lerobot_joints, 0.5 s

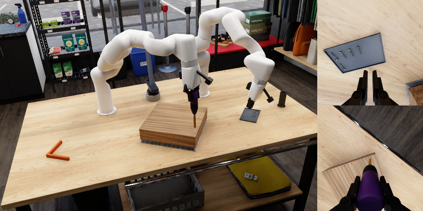R joints 31 40 10 49 -7 84 2, 607 65 308, 10 8 -99, 60 -80 0, 36. L joints -20 10 -4 127 9 56 3, 450 478 95, -14 -19 -97, 54 -83 8, 9. Camera 1753 -376 946, -85 20 -49, 26 96 -6
{"right_j1.pos": 30.8, "right_j2.pos": 40.1, "right_j3.pos": 10.1, "right_j4.pos": 49.0, "right_j5.pos": -6.7, "right_j6.pos": 84.3, "right_j7.pos": 1.9, "right_grip.pos": 41, "left_j1.pos": -19.7, "left_j2.pos": 10.0, "left_j3.pos": -4.4, "left_j4.pos": 126.7, "left_j5.pos": 9.2, "left_j6.pos": 55.7, "left_j7.pos": 2.6, "left_grip.pos": 10}

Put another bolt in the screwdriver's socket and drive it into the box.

{"right_j1.pos": 30.8, "right_j2.pos": 40.1, "right_j3.pos": 10.1, "right_j4.pos": 48.8, "right_j5.pos": -6.7, "right_j6.pos": 84.5, "right_j7.pos": 1.9, "right_grip.pos": 0, "left_j1.pos": -19.2, "left_j2.pos": 15.1, "left_j3.pos": -6.2, "left_j4.pos": 126.9, "left_j5.pos": 6.3, "left_j6.pos": 50.0, "left_j7.pos": 11.3, "left_grip.pos": 11}
